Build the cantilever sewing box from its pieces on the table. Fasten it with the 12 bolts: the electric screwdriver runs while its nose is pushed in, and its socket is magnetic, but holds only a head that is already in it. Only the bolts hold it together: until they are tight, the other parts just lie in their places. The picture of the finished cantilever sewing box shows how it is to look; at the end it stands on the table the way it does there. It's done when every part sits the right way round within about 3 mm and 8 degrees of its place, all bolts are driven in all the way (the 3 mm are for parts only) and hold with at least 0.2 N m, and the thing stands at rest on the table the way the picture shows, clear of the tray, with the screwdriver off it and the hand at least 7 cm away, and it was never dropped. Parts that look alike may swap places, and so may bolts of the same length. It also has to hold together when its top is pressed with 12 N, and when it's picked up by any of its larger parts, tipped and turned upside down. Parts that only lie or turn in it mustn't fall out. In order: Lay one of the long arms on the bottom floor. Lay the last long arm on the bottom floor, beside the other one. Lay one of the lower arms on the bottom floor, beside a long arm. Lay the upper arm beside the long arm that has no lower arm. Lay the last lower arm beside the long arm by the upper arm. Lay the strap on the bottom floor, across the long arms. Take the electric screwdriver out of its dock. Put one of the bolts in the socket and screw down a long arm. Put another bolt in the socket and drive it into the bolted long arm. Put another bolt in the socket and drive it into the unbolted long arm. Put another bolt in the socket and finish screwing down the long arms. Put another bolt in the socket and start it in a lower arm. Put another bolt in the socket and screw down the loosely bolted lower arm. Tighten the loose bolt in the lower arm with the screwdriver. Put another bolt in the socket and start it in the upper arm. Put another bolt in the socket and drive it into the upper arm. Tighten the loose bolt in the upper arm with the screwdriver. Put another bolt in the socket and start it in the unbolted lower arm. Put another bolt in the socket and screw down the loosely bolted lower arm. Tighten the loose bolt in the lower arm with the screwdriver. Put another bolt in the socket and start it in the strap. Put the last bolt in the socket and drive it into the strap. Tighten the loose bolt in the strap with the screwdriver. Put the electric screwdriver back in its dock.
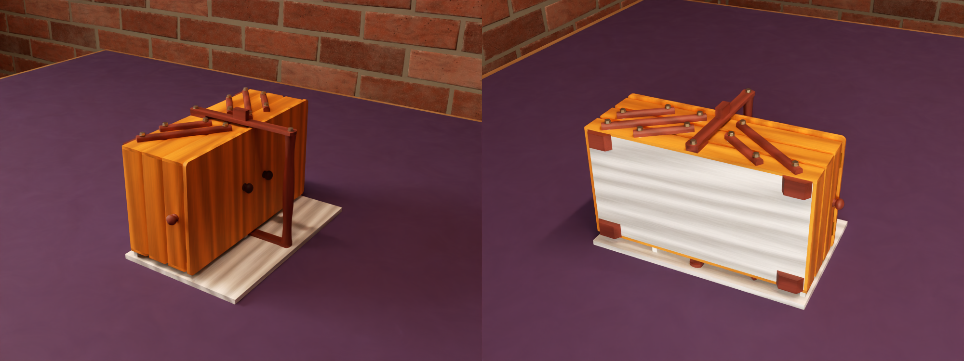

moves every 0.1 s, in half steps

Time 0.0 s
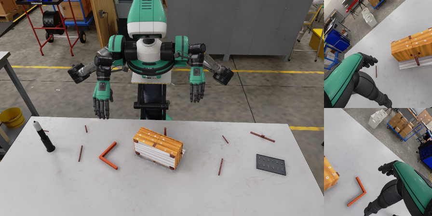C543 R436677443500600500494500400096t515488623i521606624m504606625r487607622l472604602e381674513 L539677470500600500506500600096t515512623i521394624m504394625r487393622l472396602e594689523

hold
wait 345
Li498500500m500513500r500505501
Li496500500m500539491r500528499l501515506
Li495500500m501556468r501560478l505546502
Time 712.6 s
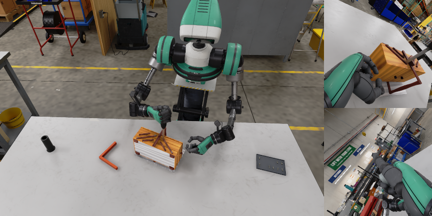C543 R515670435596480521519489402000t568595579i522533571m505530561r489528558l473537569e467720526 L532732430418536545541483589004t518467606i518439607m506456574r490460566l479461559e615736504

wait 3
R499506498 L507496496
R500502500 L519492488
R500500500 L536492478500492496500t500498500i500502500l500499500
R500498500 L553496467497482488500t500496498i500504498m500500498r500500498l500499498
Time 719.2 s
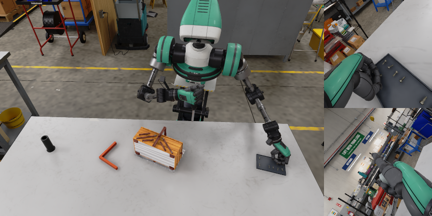C543 R551653453589477540539490408000t568595579i522533571m505530561r489528558l473537569e474719520 L657760416489598483418500557000t516457606i519448607m506455563r490457556l478458551e652728522

L498502497500536500500
L498502497498532501500
L500502496498528501500
L498502497500524500500
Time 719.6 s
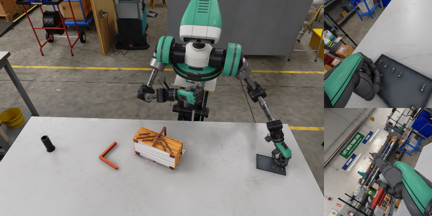C543 R551653453589477540539490408000t568595579i522533571m505530561r489528558l473537569e474719520 L657760415485598486433501574000t517457606i519448607m506455563r490457556l478458551e656726525

L499502498500522500500
L499502498501520502500
L499500498501516502500
L499496498500510500500
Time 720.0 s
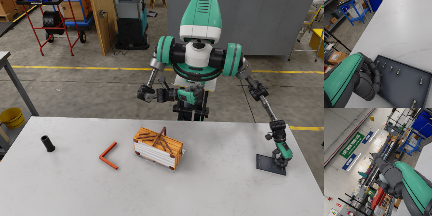C543 R551653453589477540539490408000t568595579i522533571m505530561r489528558l473537569e474719520 L656760414483598488443500582000t516457606i519448607m506455563r490457556l478458551e658724525

L500490500
L504482502t504483487i503516488m500500502r500501502l500501501
L509478506t502494496i501506496m500500504r500502506l501502505
L511476507t501506500i499494500m500501508l500501505
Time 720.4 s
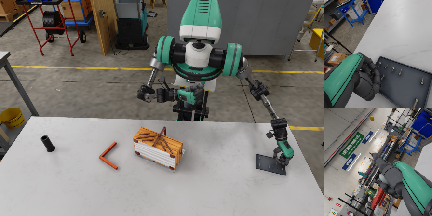C543 R551653453589477540539490408000t568595579i522533571m505530561r489528558l473537569e474719520 L657757415483598488444500583000t516458606i519448607m506455566r490459560l479460554e659723526

L511480507t501507500i499493500m500501508l500501507
L508488505r500500502l500501504
L502494503m500501503r500500502l501501503e508494502
Lm500500502r500500502
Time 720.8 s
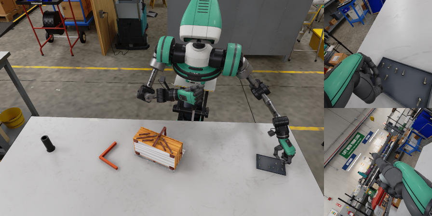C543 R551653453589477540539490408000t568595579i522533571m505530561r489528558l473537569e474719519 L658755416483598488444500583000t518464606i518442607m506457573r490459563l479461559e661722526

Lr500500502
L500500500r500500502
Lr500500502
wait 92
L498500501500496500500
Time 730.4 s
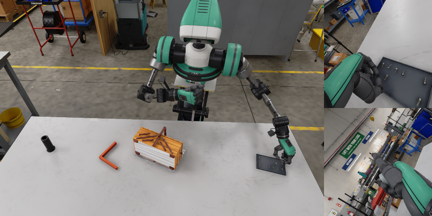C543 R551653453589477540539490408000t568595579i522533571m505530561r489528558l473537569e474719519 L658755416483598488444500583001t518464606i518441607m506456574r490459566l479461559e661722526

L498502501500488500500
L496506500500480500500
L493510500500472500500
L492510498500466500500
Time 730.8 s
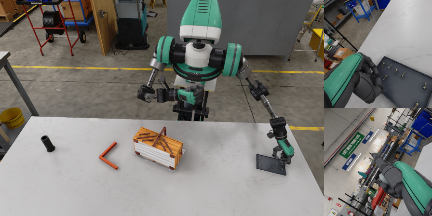C543 R552653453589477540539490408000t568595579i522533571m505530561r489528558l473537569e474719519 L658756416484598486433500574001t518464606i518441607m506456574r490459566l479461559e659724525

L490510499500464500500
L490512499500464500500
L490512499500464500500
L493510500500468500500
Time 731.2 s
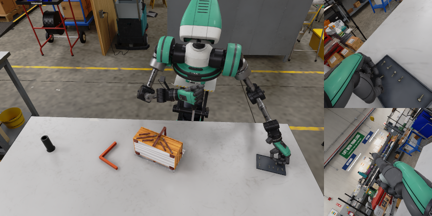C543 R552653453589477540539490408000t568595579i522533571m505530561r489528558l473537569e474719519 L656759415488598482416500555001t518464606i518441607m506456574r490459566l479461559e653728521

L494510499502478499500
L497512499502488499500
L500512500
L501510502
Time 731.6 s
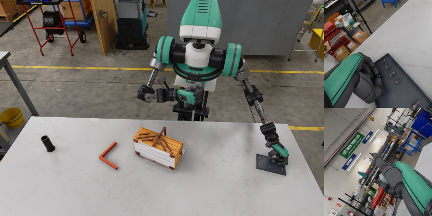C543 R551653453589477540539490408000t568595579i522533571m505530561r489528558l473537569e474719519 L655761415491598481411500545000t518464606i518441607m506456574r490459566l479461559e650729519

hold
Li500501500
Lt500498499i500503499m500500498r500500499l500500499
Lt500495498i501505498m500500497r500500497l500500497
Lm500500497
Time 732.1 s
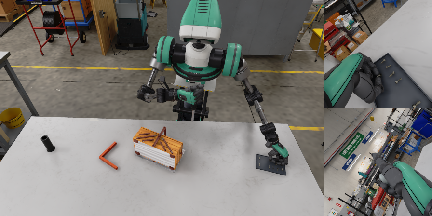C543 R551653453589477540539490408000t568595579i522533571m505530561r489528558l473537569e474719519 L655761415491598481411500545000t518462604i519444606m506456572r490459565l479461558e650730519

Lm500500497r500500497l501500497
Lm500500497r500500497l501499497
Lm500500497
Lt500499500i500502500m500500497r500500497l500500498
